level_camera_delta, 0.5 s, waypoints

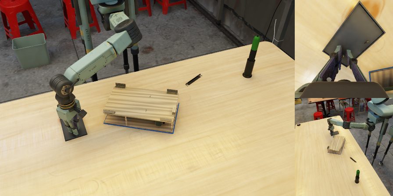R -339 933 815, 0 100 0, 47 0 88, 12. Base. Camera 1713, -2 68 73, 100 3 0

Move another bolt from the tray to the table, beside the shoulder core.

R500501500500500500488
